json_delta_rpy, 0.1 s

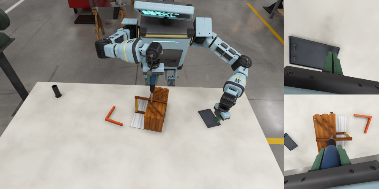R 476 -80 1101, 0 0 -100, 1 -100 0, 34. L 497 372 794, 0 0 -100, 95 33 0, 2. Base. Camera 1283 -98 1823, -70 -4 -71, -5 100 0

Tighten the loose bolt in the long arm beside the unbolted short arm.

{"right": {"position": {"x": 13.4, "y": 8.6, "z": 3.6}, "grip": 0.01}, "left": {"grip": 0.00}}
